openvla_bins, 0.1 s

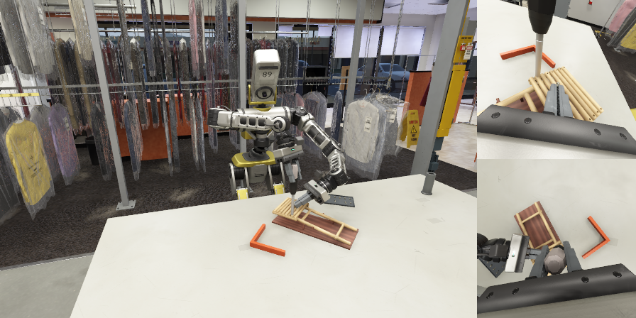R 213 71 987, 27 96 2, -78 23 -58, 27. L 242 188 1089, -84 54 -3, -24 -33 91, 2. Base. Camera 630, -2 -94 -34

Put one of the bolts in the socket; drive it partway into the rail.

128 128 128 128 128 128 1 128 130 128 128 128 128 7 128 128 128
